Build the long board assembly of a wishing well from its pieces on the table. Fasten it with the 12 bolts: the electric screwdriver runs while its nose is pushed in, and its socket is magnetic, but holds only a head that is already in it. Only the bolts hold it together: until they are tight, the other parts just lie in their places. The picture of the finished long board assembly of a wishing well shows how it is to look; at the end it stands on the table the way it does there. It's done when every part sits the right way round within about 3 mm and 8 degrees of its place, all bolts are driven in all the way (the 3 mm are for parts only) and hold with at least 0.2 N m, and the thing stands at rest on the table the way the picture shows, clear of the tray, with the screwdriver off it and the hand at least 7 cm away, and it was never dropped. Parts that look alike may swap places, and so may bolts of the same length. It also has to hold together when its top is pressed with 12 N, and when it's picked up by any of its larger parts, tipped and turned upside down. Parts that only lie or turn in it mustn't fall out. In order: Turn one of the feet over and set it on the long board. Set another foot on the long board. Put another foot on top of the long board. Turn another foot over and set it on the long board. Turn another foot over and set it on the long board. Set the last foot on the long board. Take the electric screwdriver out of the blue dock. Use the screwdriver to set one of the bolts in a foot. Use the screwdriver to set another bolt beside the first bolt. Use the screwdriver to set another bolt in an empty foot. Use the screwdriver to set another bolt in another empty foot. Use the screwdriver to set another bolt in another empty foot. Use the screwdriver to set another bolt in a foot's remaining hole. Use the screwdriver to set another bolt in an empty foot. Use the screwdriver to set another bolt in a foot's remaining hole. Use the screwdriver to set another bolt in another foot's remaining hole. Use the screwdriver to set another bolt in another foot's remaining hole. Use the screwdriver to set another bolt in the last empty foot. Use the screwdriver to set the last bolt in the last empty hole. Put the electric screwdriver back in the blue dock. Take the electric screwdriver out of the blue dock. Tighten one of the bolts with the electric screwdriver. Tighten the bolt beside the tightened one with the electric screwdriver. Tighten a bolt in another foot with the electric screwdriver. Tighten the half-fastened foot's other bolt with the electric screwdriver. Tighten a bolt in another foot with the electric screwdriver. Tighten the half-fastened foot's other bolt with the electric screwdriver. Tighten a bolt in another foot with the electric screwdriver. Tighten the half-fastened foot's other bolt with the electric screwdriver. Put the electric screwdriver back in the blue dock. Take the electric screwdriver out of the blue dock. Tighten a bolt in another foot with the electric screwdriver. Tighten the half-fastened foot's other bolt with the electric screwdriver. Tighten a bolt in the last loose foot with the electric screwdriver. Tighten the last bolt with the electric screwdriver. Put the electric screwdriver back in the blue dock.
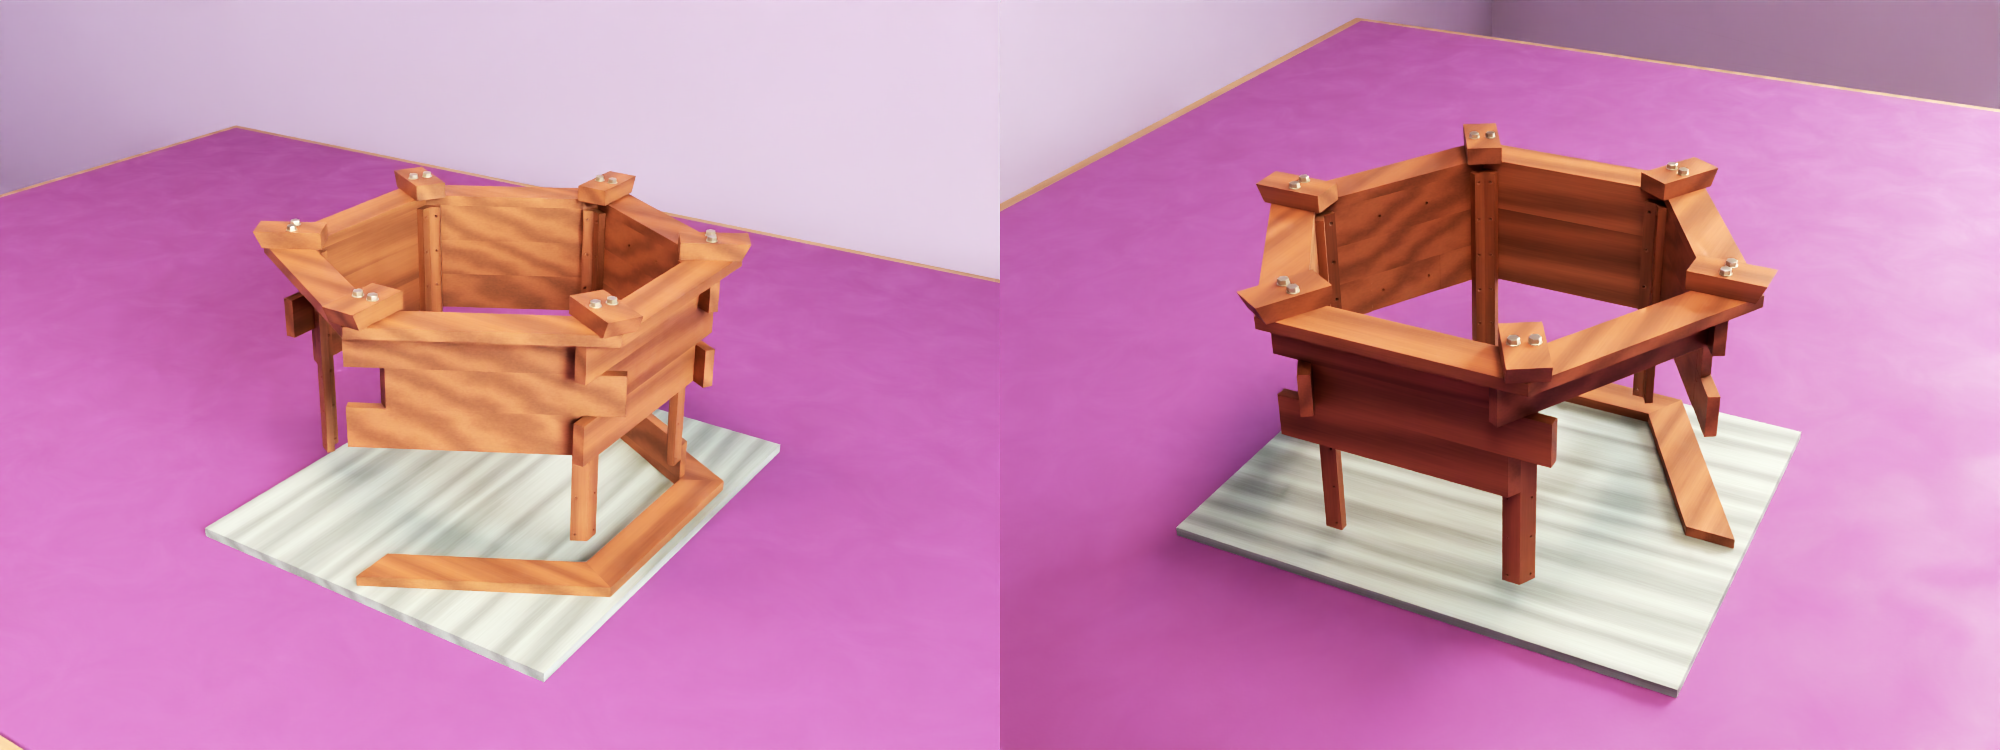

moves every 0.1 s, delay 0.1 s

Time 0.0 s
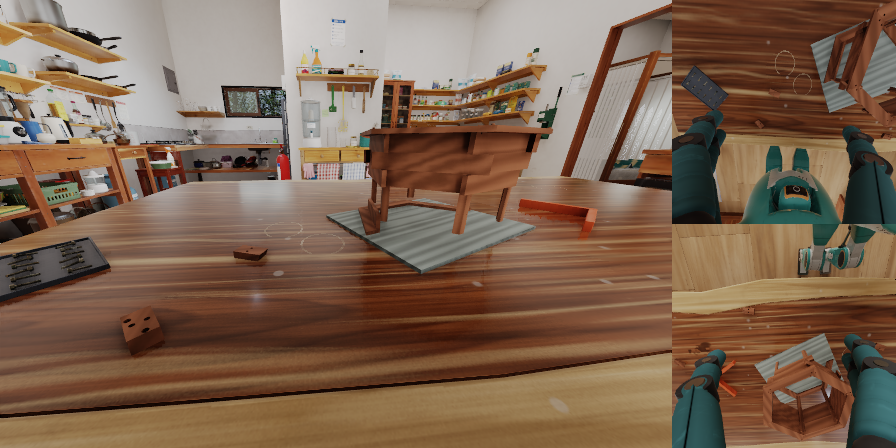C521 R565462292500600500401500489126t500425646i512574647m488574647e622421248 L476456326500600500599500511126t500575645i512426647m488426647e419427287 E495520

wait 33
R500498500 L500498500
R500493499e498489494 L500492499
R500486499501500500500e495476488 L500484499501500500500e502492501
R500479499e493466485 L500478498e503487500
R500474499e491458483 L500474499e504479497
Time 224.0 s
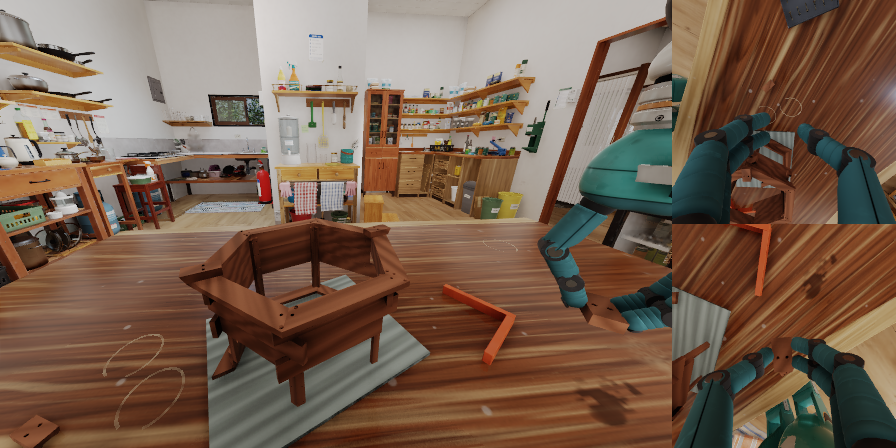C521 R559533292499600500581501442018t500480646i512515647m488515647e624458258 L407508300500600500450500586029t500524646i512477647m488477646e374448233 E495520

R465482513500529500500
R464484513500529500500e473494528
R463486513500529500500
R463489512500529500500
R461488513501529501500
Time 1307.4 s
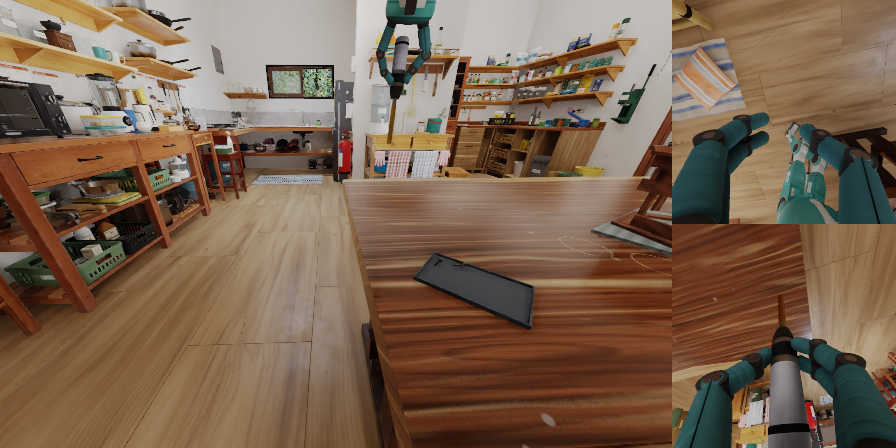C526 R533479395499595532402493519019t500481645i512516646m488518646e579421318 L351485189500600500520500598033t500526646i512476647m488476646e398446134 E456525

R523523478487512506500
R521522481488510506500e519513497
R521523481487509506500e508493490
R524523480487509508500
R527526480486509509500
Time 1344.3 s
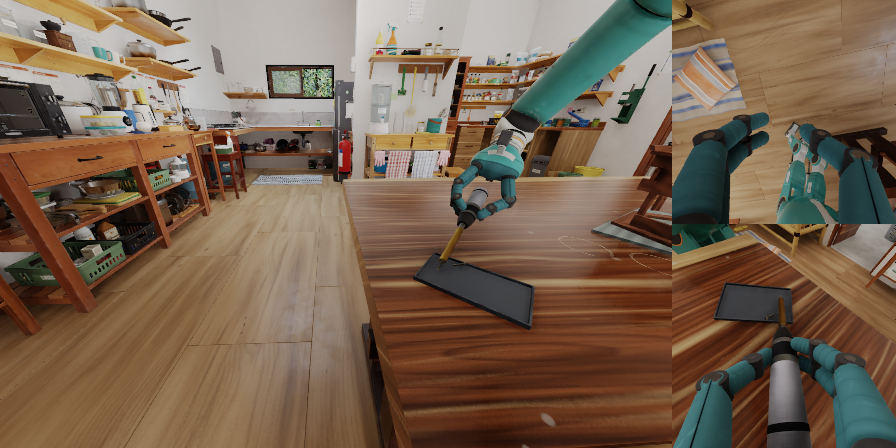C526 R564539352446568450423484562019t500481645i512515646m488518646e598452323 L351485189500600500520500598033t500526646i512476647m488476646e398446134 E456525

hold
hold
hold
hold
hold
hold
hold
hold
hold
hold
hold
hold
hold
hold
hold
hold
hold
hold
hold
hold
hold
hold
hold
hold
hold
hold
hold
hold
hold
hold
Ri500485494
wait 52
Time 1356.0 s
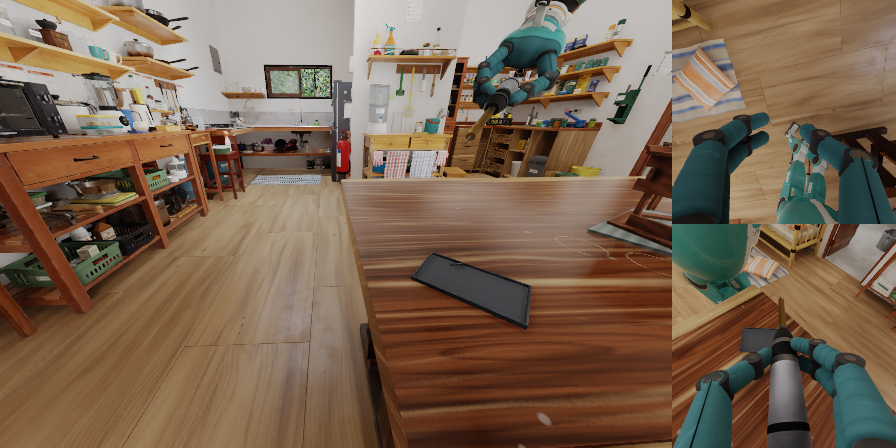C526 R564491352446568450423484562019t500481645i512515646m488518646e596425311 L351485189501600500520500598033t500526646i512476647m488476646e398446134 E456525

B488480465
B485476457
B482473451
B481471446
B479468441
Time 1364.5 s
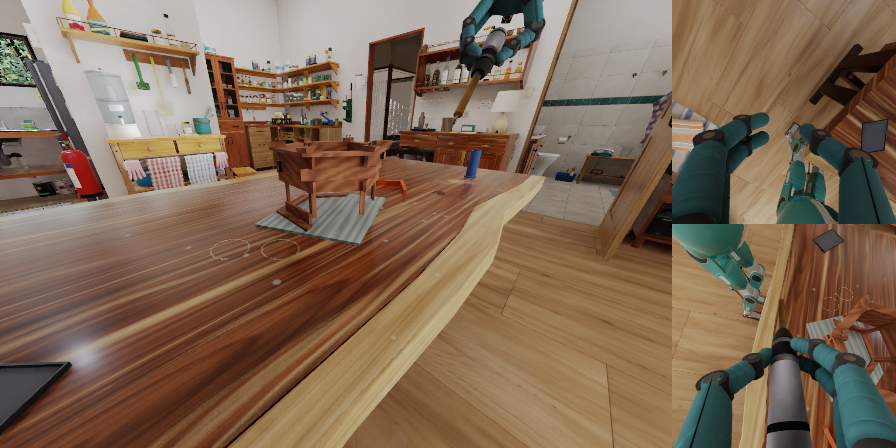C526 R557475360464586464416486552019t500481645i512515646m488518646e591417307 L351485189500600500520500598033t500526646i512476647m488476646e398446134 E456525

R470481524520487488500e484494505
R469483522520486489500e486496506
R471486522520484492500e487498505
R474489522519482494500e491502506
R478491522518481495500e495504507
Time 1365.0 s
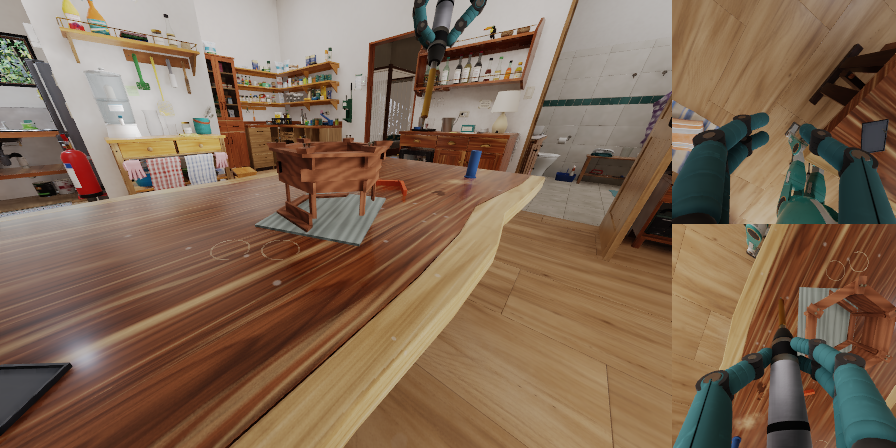C526 R541466373490599494403491524019t500481645i512515646m488518646e582414310 L351485189500600500520500598033t500526646i512476647m488476646e398446134 E456525

R482492521517479497500
R485495521515478498500
R488496521514477499500
R490497522512476500500
R493499522510476502500
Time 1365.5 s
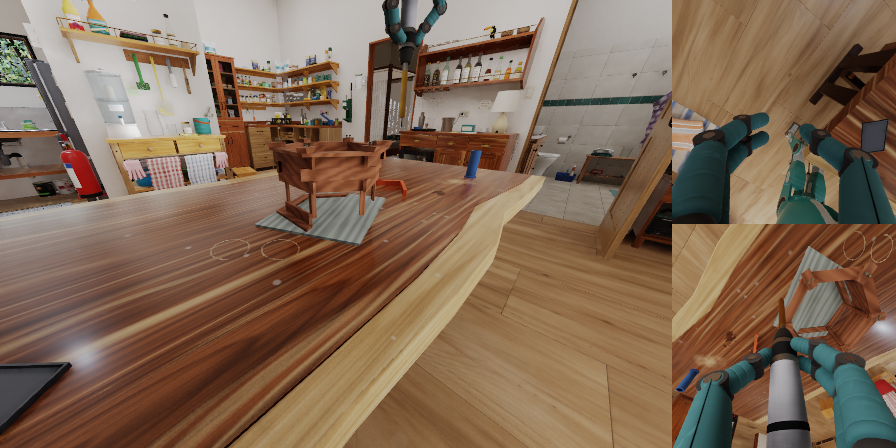C526 R532463386492597521402496482019t500481645i512515646m488518646e579415313 L351485189500600500520500598033t500526646i512476647m488476646e398446134 E456525

R495500522508477502500
R496501521507479502500
R497503518505481502500
R498506514503485502500
R499509510502489501500
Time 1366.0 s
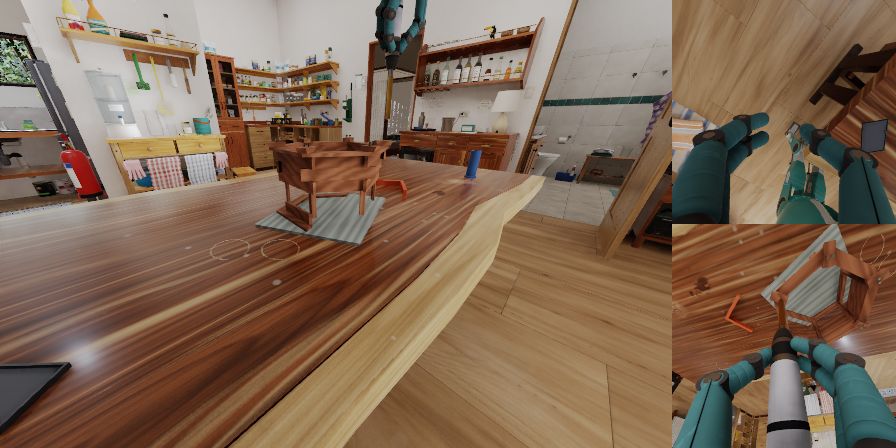C526 R528463397478593529417498444019t500481645i512515646m488518646e579421317 L351485189500600500520500598033t500526646i512476647m488476646e398446134 E456525

R500511506
R500510503501498500500
hold
hold
hold
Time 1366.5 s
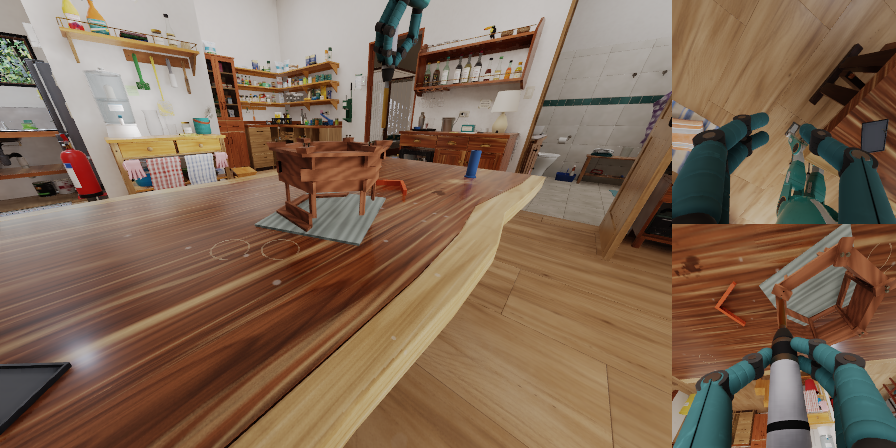C526 R528468400474593528424499435019t500481645i512515646m488518646e579423319 L351485189500600500520500598033t500526646i512476647m488476646e398446134 E456525

hold
hold
hold
hold
hold
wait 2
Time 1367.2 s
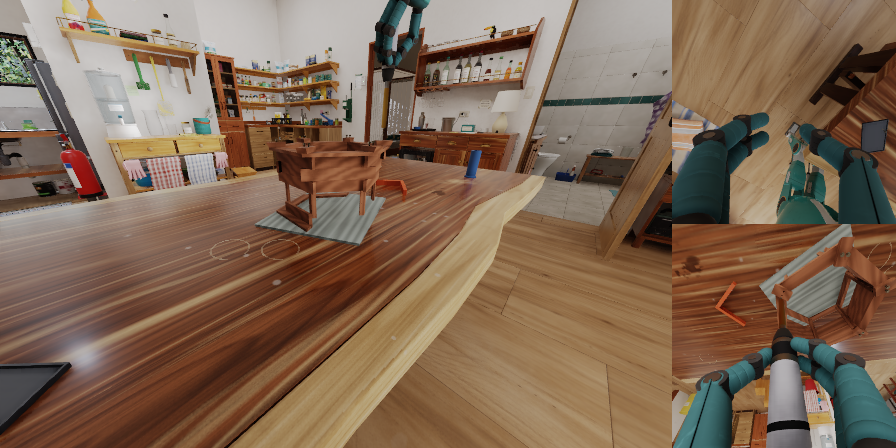C526 R528468400474593528424499435019t500481645i512515646m488518646e579423319 L351485189500600500520500598033t500526646i512476647m488476646e398446134 E456525

hold
hold
hold
hold
hold
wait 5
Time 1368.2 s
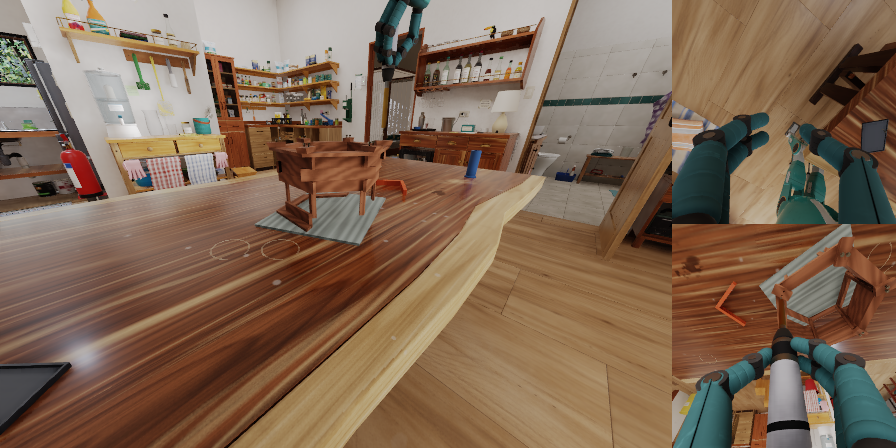C526 R528468400474593528424499435019t500481645i512515646m488518646e579423319 L351485189500600500520500598033t500526646i512476647m488476646e398446134 E456525

hold
hold
hold
hold
hold
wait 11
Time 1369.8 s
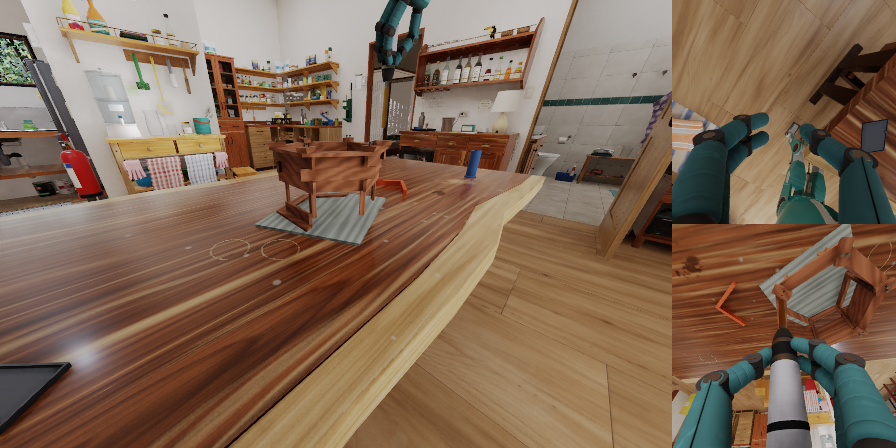C526 R528468400474593528424499435019t500481645i512515646m488518646e579423319 L351485189500600500520500598033t500526646i512476647m488476646e398446134 E456525

hold
hold
hold
hold
hold
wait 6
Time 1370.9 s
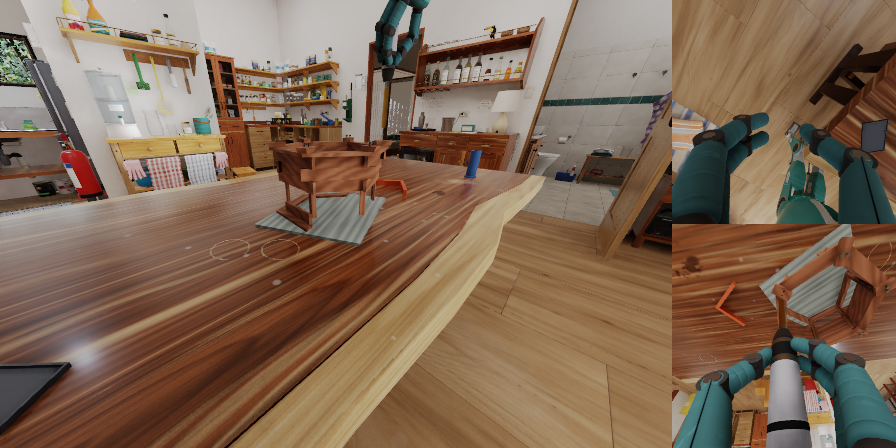C526 R528468400474593528424499435019t500481645i512515646m488518646e579423319 L351485189500600500520500598033t500526646i512476647m488476646e398446134 E456525

hold
R500500500
R500502499
R499504498
R499504499
R499503500
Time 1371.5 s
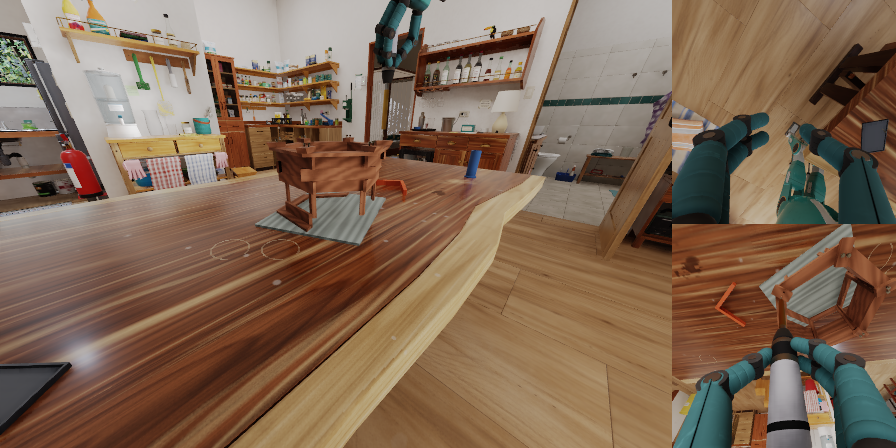C526 R528469400475593528424499435019t500481645i512515646m488518646e580424319 L351485189500600500520500598033t500526646i512476647m488476646e398446134 E456525

R500502500
R500502500
R500502500
R500503499
R500503499
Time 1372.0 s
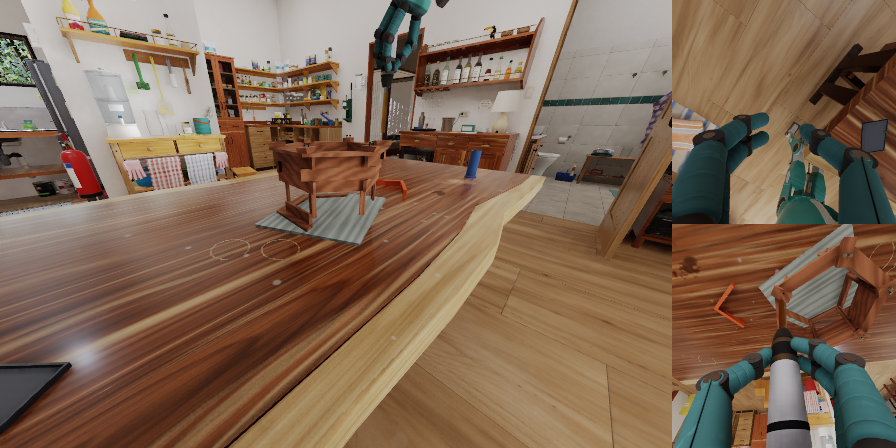C526 R528471400474592528424499435019t500481645i512515646m488518646e580424320 L351485189500600500520500598033t500526646i512476647m488476646e398446134 E456525

R500503500
R500504500
R500504499
R500504500
R500504500
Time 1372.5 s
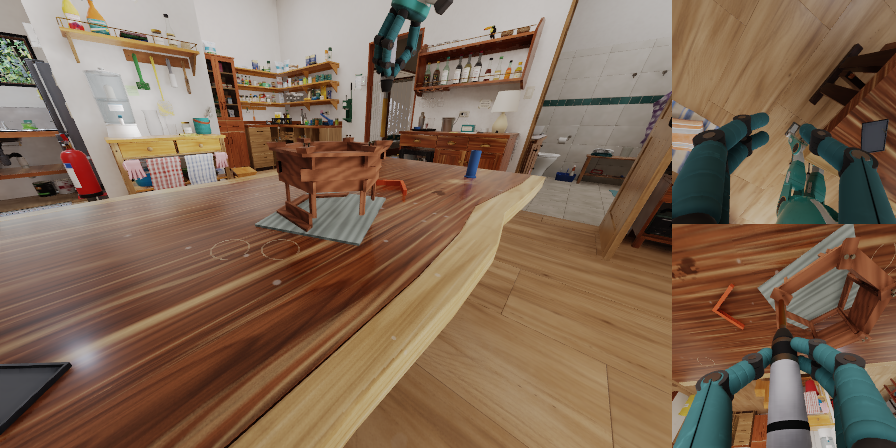C526 R528473400474593528424499435019t500481645i512515646m488518646e581425320 L351485189500600500520500598033t500526646i512476647m488476646e398446134 E456525

R500504500
R501505500
hold
hold
R501505500
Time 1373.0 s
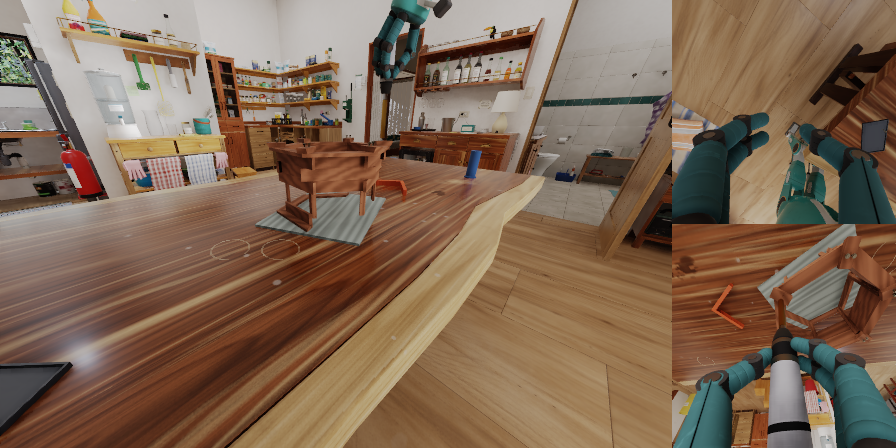C526 R527474400474592529424499435019t500481645i512515646m488518646e581425320 L351485189500600500520500598033t500526646i512476647m488476646e398446134 E456525

hold
hold
R502505501t500524489
hold
hold
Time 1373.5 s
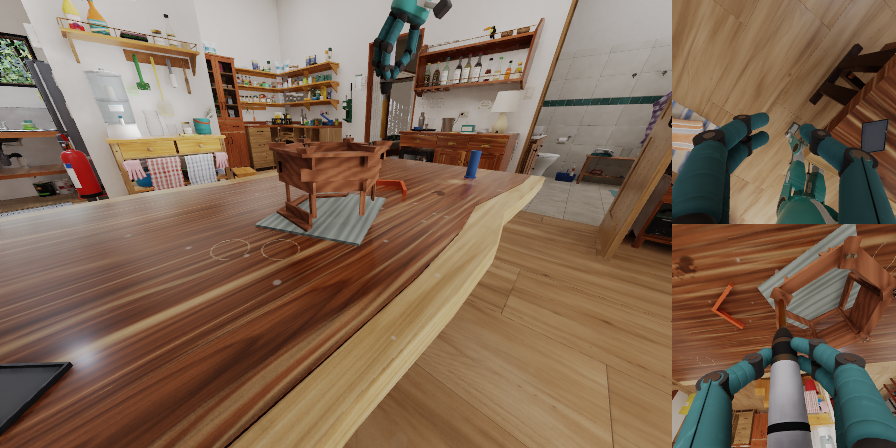C526 R527474400474592529424499435019t500481645i512515646m488518646e582425320 L351485189500600500520500598033t500526646i512476647m488476646e398446134 E456525

R501505500
hold
hold
hold
hold
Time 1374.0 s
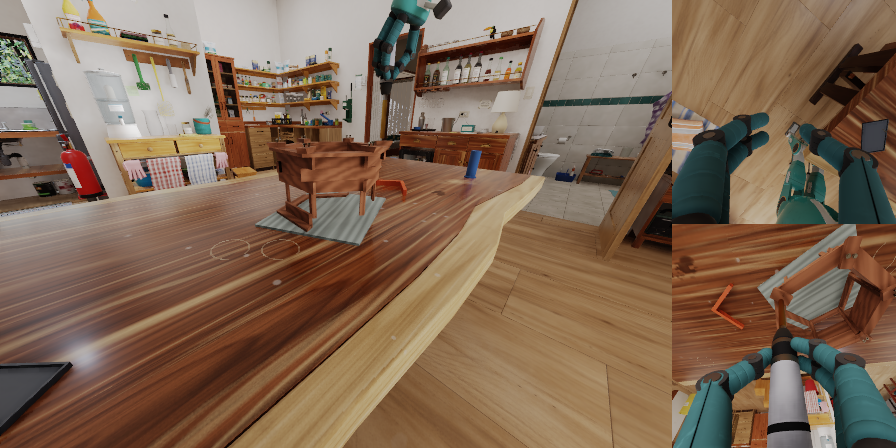C526 R527475400474592529424499435019t500481645i512515646m488518646e582425320 L351485189500600500520500598033t500526646i512476647m488476646e398446134 E456525

hold
hold
hold
hold
Rt500520491i500489495m500481492
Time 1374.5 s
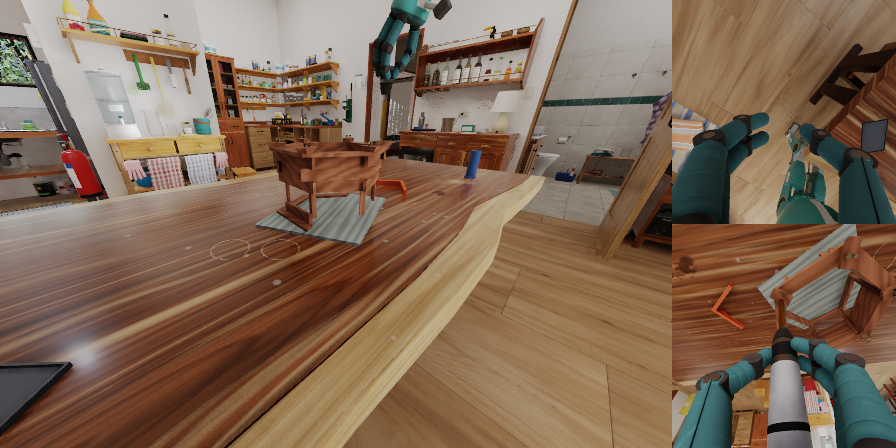C526 R527475400474592529424499435019t500481645i512515646m488518646e582425320 L351485189500600500520500598033t500526646i512476647m488476646e398446134 E456525

R501502500t500515494i500493497m500484494
R501502501498501502500t500512496i500495498m500487495
R502503501495500508500t500509497i500497499m500488496
R503504501493500513500t500508498i500498500m500489497
R503504501494501516500t500506499i500498500m500489497
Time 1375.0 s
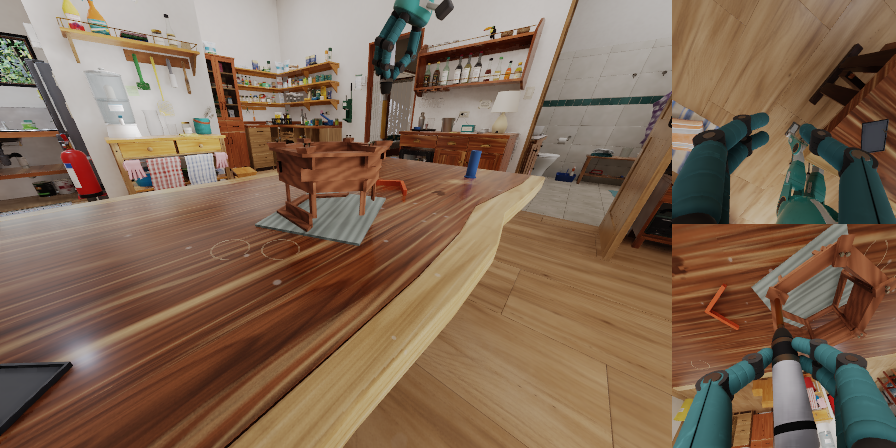C526 R528474400467591525424490436020t500481644i512517646m488520646e582427321 L351485189500600500520500598033t500526646i512476647m488476646e398446134 E456525

R504504500497502516500t500505499m500489496
R503504498501502512500t500503500m500489496
R499505497505502509500i500498499e531560507
R497504498508502508500m500489496
R499504500508503508500
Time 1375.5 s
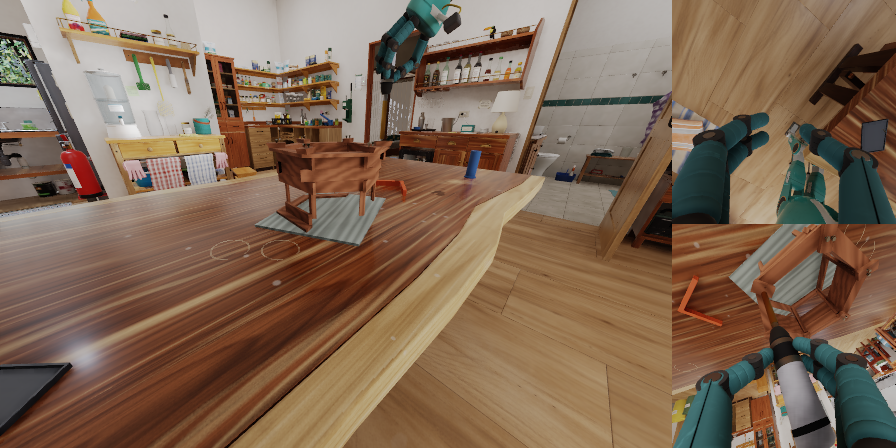C526 R528475400449581528426475437022t500481645i512517647m488522648e595446323 L351485189500600500520500598033t500526646i512476647m488476646e398447134 E456525

R501504499508503508500i500499500m500489496
R501504499508503508500t500503499
R501504499508503508500
R500503499508502505500
R499503499509501498500
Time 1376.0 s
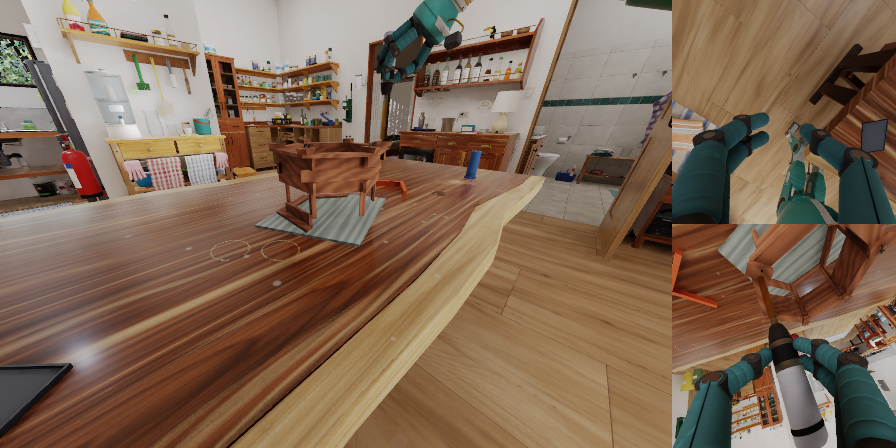C526 R528476400441568543426475437023t500480645i512518646m488522648e603467321 L351485189500600500520500598033t500526646i512476647m488476646e398447134 E456525

R498502499510501491500
R498502499510500488500m500489496
R499502499508500490500
R500501500505500494500t500506499m500491497
hold
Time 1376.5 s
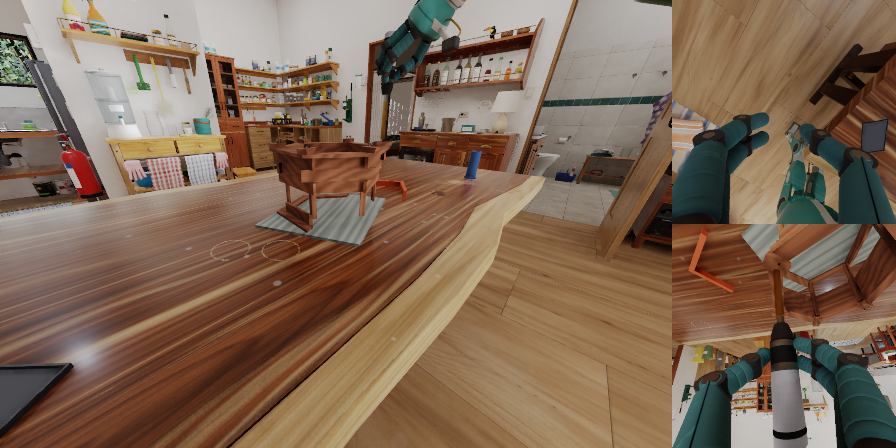C526 R528476400451568555424497435024t500478646i512518647m488519646e605467320 L351485189500600500520500598033t500526646i512476647m488476646e398447134 E456525

R500501501500500500500t500507498m500493498
hold
R500501500t500508498i500498500m500492498
R500501500498500498500t500516495i500492498m500487496
R500501500496500497500t500525489i500485494m500480492
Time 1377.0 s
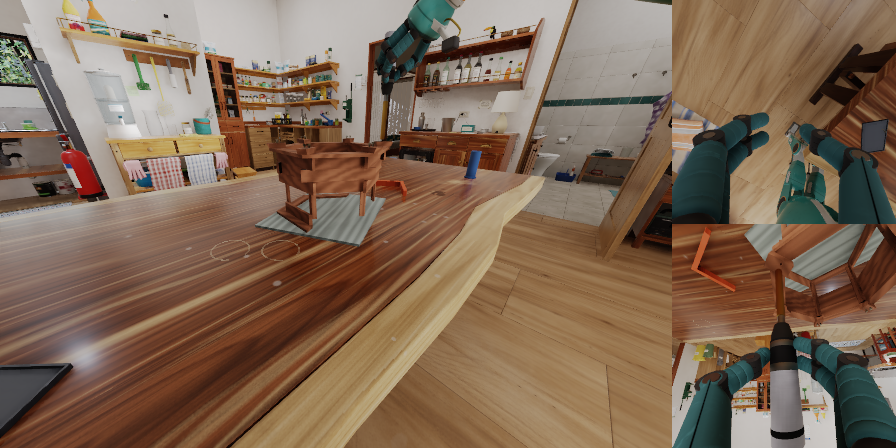C526 R528476400452568555424498435023t500478646i512518647m488519646e605467320 L351485189500600500520500598033t500526646i512476647m488476646e398447134 E456525

R500501501495500496500t500527487i500482493m500477490
R500501502494500495500t500527487i500481493m500476490
R500501501496500496500
R500501500498500498500
hold
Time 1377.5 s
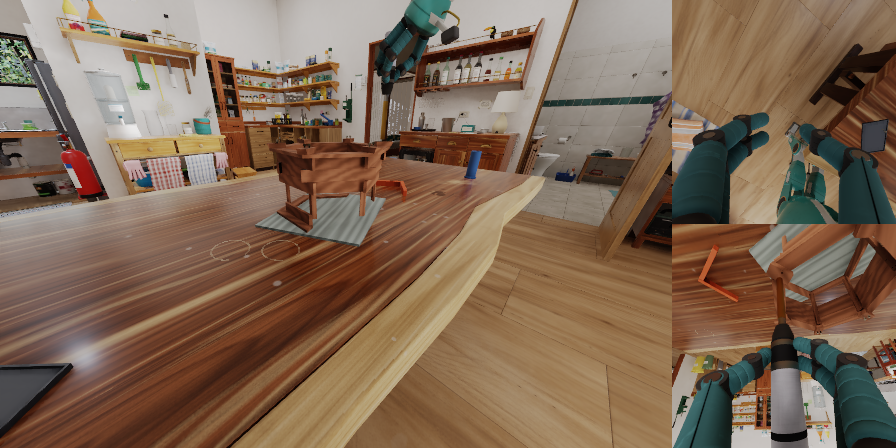C526 R528476400456576549424498435021t500480645i512517647m488519646e602459321 L351485189500600500520500598033t500526646i512476647m488476646e398447134 E456525

hold
hold
hold
R500499501
R500497501
R500493500
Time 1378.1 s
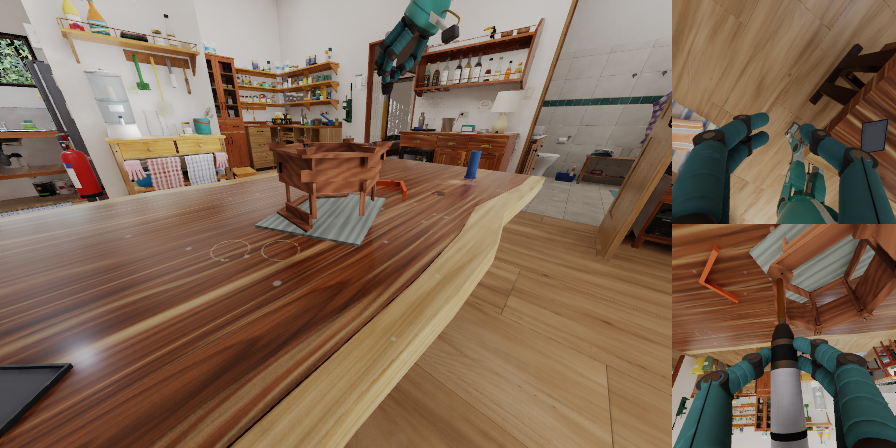C526 R528476400457576548424498435021t500480645i512518647m488519646e602459321 L351485189500600500520500598033t500526646i512476647m488476646e398447134 E456525

R500489499
R499485500i500481492
R498487501
R497490502
R497492503
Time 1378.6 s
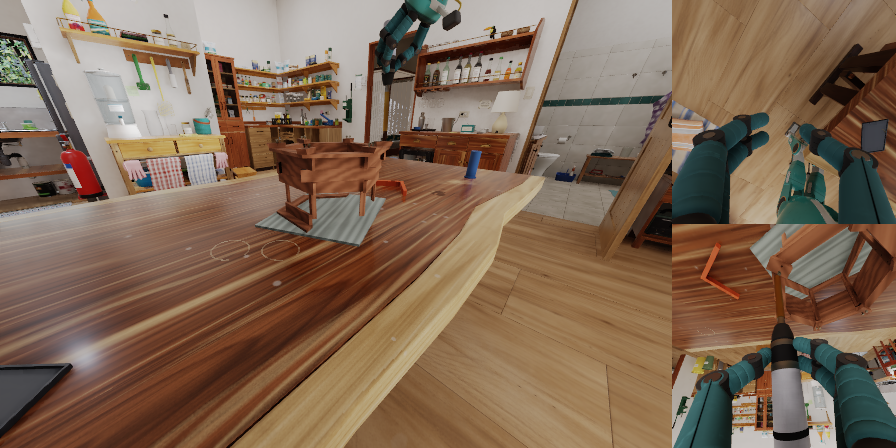C526 R528470400457576549424498435021t500480645i512517647m488519646e601455322 L351485189500600500520500598033t500526646i512476647m488476646e398446134 E456525

R498495502
hold
hold
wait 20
Rm500477491
hold
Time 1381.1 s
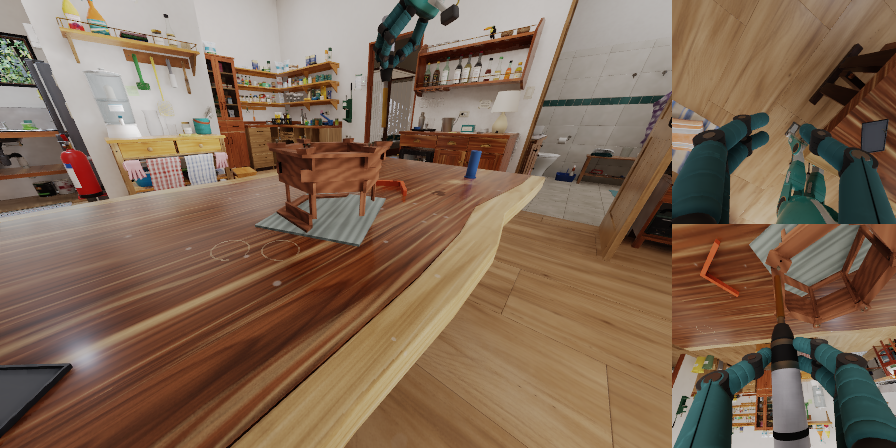C526 R527469401457576549424498435021t500480645i512517647m488519646e599453322 L351485189500600500520500598033t500526646i512476647m488476646e398447134 E456525

hold
hold
hold
hold
hold
hold
hold
hold
hold
hold
hold
hold
hold
hold
hold
hold
hold
Ri500480492
hold
hold
hold
hold
hold
hold
hold
hold
hold
hold
hold
hold
hold
hold
hold
hold
hold
hold
hold
hold
hold
hold
hold
hold
hold
hold
hold
hold
hold
hold
hold
hold
hold
hold
hold
hold
hold
hold
hold
hold
hold
hold
hold
hold
hold
hold
Ri500480491
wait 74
Rm500478492
hold
hold
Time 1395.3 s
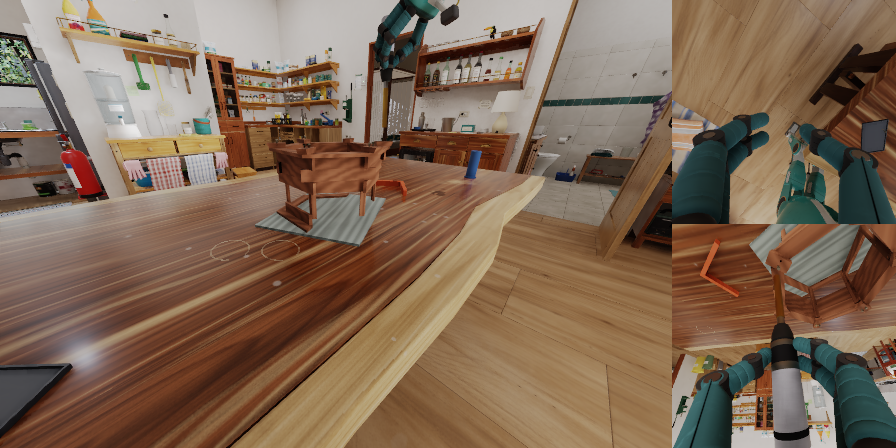C526 R527469401457576549424498435021t500480645i512517647m488519646e599453322 L351485189500600500520500598033t500526646i512476647m488476646e398447134 E456525

Rm500477491
hold
hold
hold
hold
hold
hold
hold
hold
hold
hold
hold
hold
hold
hold
hold
hold
hold
hold
hold
hold
hold
hold
hold
hold
hold
hold
hold
hold
hold
hold
hold
hold
hold
hold
hold
hold
hold
hold
hold
hold
hold
hold
hold
hold
hold
hold
hold
hold
hold
hold
hold
hold
hold
hold
hold
hold
hold
hold
hold
hold
hold
hold
hold
hold
hold
hold
hold
hold
hold
hold
hold
hold
hold
hold
hold
hold
hold
hold
hold
hold
hold
hold
hold
hold
hold
hold
hold
hold
hold
hold
hold
hold
hold
hold
hold
hold
hold
hold
hold
hold
hold
hold
hold
hold
Ri500480492
hold
hold
hold
hold
hold
hold
hold
hold
hold
hold
hold
hold
hold
hold
hold
hold
hold
hold
hold
hold
hold
hold
hold
hold
hold
hold
hold
hold
Rm500476490
hold
hold
hold
hold
hold
hold
hold
hold
hold
hold
hold
hold
hold
hold
hold
hold
hold
hold
hold
hold
hold
hold
hold
hold
hold
hold
hold
hold
hold
hold
hold
hold
hold
hold
hold
hold
hold
hold
hold
hold
hold
hold
hold
hold
hold
hold
hold
hold
hold
hold
hold
hold
hold
hold
hold
hold
hold
hold
hold
hold
hold
hold
hold
hold
hold
hold
hold
hold
hold
hold
hold
hold
hold
hold
hold
hold
hold
hold
hold
hold
hold
hold
hold
hold
hold
hold
hold
hold
hold
hold
hold
hold
hold
hold
hold
hold
hold
hold
hold
hold
Rt500526488
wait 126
Rm500476489
hold
hold
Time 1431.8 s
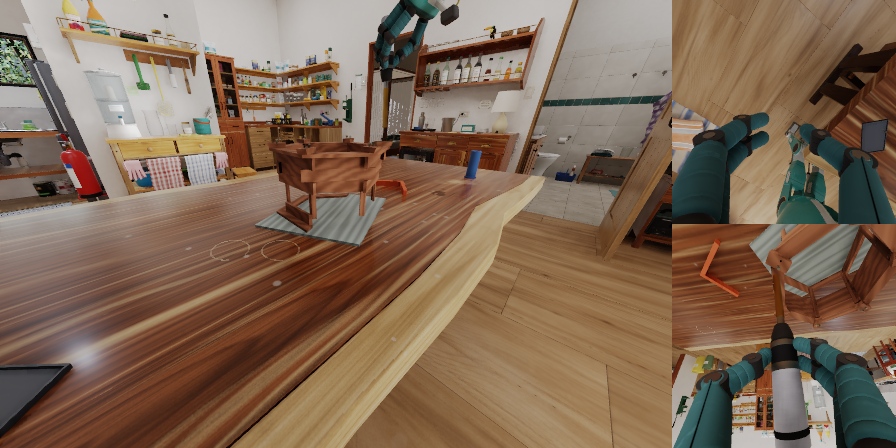C526 R527469401457576549424498435021t500480645i512517647m488519647e599453322 L351485189500600500520500598033t500526646i512476647m488476646e398447134 E456525

Rm500476490
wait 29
B499502507
B498507519
B496512533
B494517546
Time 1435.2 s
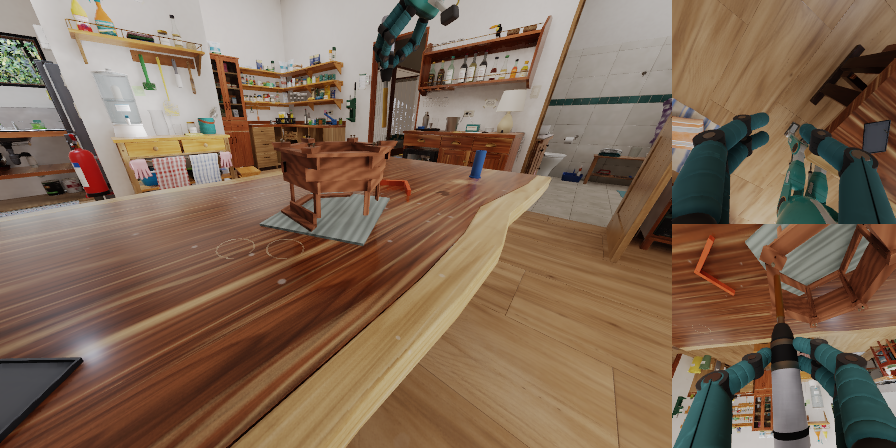C526 R527469401457576548424498435021t500480645i512517647m488519646e599453322 L351485189500600500520500598033t500526646i512476647m488476646e398447134 E456525

B492520557
B491523565
B491525571
B490526573
B490525572
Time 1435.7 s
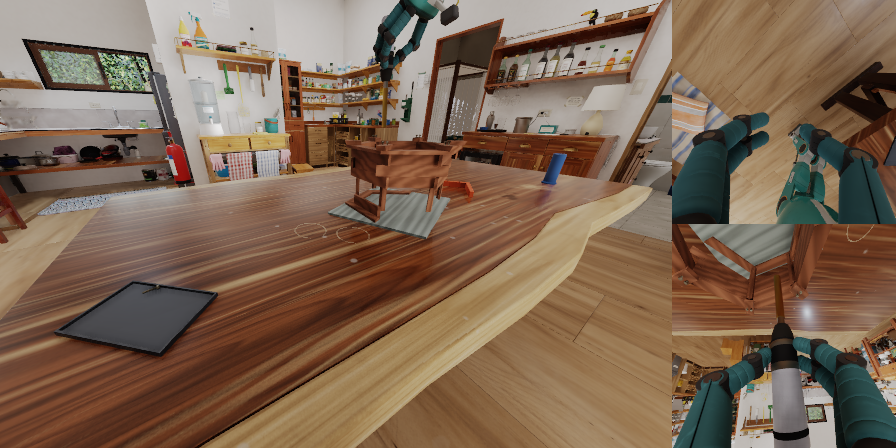C526 R527469401457576548424498435021t500480645i512517647m488519646e599453322 L351485189500600500520500598033t500526646i512476647m488476646e398446134 E456525

B491523567
R502499500 B492521560
B493518552
B495514540
B497509526
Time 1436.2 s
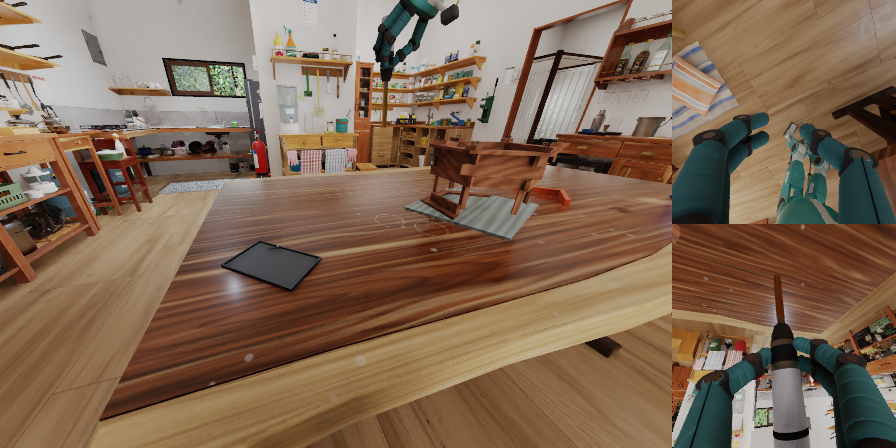C526 R527469401457576549424498435021t500480645i512517647m488519646e600453322 L351486189500600500520500598033t500526646i512476647m488476646e398446134 E456525

B499504512
hold
hold
hold
hold
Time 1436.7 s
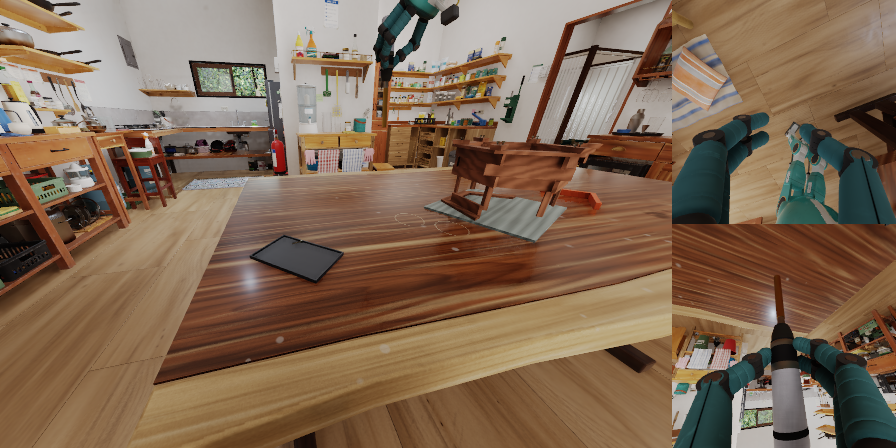C526 R527469401457576549424498435021t500480645i512517647m488519646e599453322 L351485189500600500520500598033t500526646i512476647m488476646e398446134 E456525

hold
hold
hold
hold
hold
hold
hold
Ri500480491
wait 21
R498494498500498500500
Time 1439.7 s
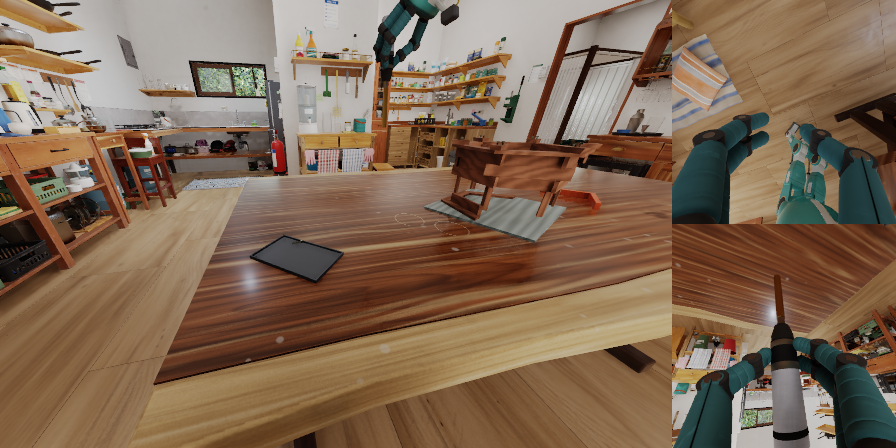C526 R527469401457576549424498435021t500480645i512517647m488519646e599453322 L351485189500600500520500598033t500526646i512476647m488476646e398447134 E456525

R496486495499495499500
R492489493498488497500
R487499492497480495500
R485507492497476494500
R485510491498474493500
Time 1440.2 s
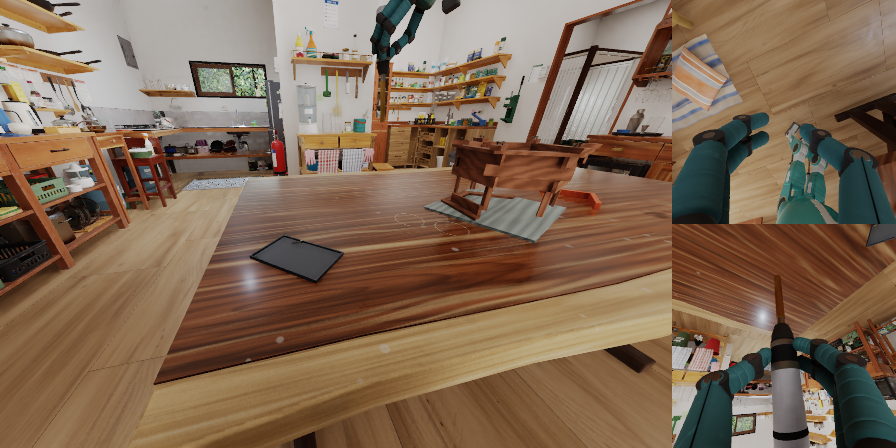C526 R523466398453579538436499423021t500480645i512517647m488519646e596446322 L351485189500600500520500598033t500526646i512476647m488476646e398447134 E456525

R485512489499473493500
R484512487499473493500
R483511485500473493500
R484511483501473493500
R485511481501473493500
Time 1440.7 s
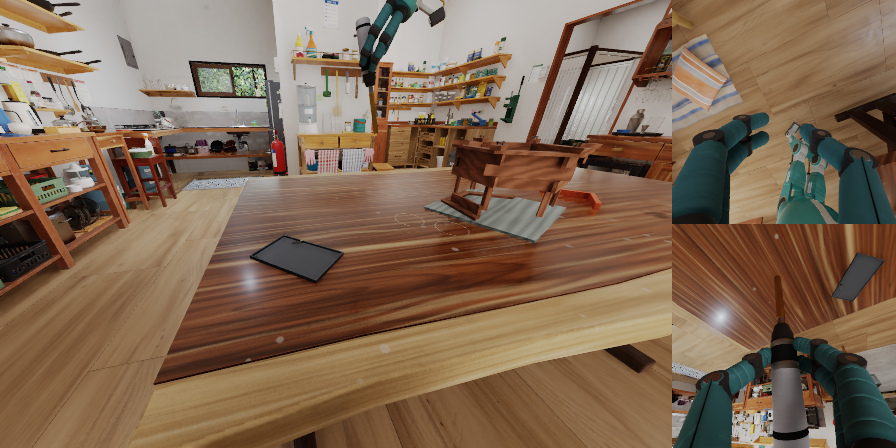C526 R515473391451587512481503402021t500480645i512517647m488519646e584430322 L351485189500600500520500598033t500526646i512476647m488476646e398447134 E456525

R485512480502473493500
R486512479503473493500
R488513477503473493500
R491513476504473494500
R493513477505474494500e498501501
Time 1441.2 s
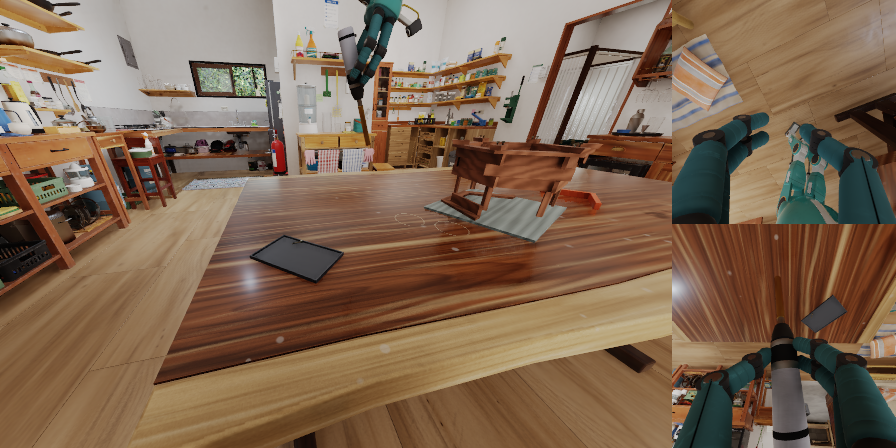C526 R507480379463593493533506406021t500480645i512517647m488519646e574426323 L351485189500600500520500598033t500526646i512476647m488476646e398447134 E456525

R494512477506474495500
R495513477506473495500
R496513477506473496500
R498513476506474497500
R501514476506474497500
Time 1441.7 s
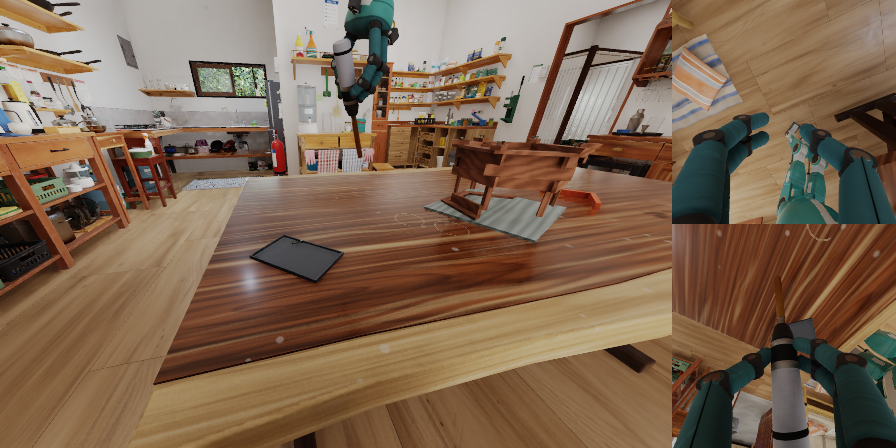C526 R505488366477597489575510435021t500480645i512517647m488519646e573426323 L351485189500600500520500598033t500526646i512476647m488476646e398447134 E456525

R503514478507474498500
R505515479507473499500
R507516480507473499500
R509515482507474500500
R510515484507473501500
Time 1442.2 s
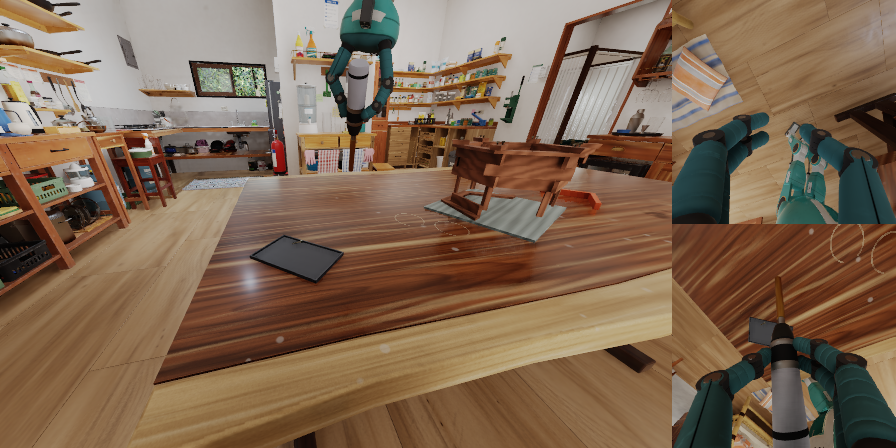C526 R507496355486599492597513481021t500480645i512517647m488519646e580429322 L351485189500600500520500598033t500526646i512476647m488476646e398447134 E456525

R512515486507473502500m500477490
R513516488507474503500
R513517491506474503500
R513517494506473503500
R513517497506473504500
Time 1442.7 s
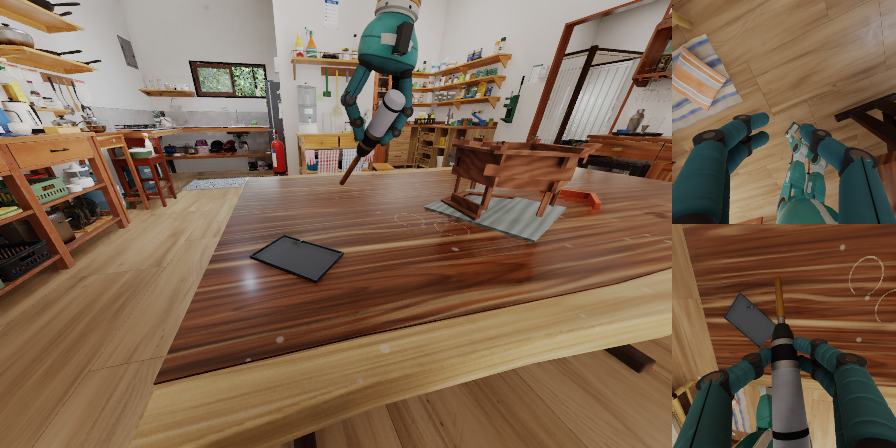C526 R513505348484599498593516532021t500480645i512517647m488519646e592440322 L351485189500600500520500598033t500526646i512476647m488476646e398447134 E456525

R513518500506473505500e521528495
R511518503505473506500
R509517505504473506500
R508518508504473506500
R506517510503473507500e506511497
